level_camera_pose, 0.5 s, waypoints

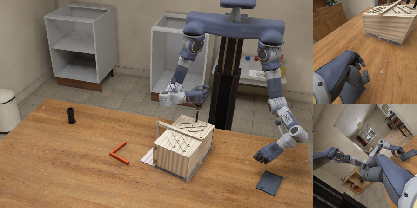R 290 881 1555, 72 -3 70, 69 -12 -71, 0, tips 35 64 103, 20 39 67, 5 37 67, -9 33 63, -22 31 60. L 549 1143 1303, -20 91 37, 88 0 48, 3, tips 18 -33 106, 18 -60 108, 6 -43 74, -10 -40 66, -22 -39 59. Base. Camera 1230, 1 53 85, 100 -2 0
R572720639572497570569488429000t500500500i500500500m500500500r500500500l500500500 L637786576480591537588500548003t500500500i500500500m500500500r500500500l500500500 B500500500

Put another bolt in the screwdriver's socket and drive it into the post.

R572721639572495570569489428000t499500500i500507493m500507493r499510491l500509487 Li500501500m500500499
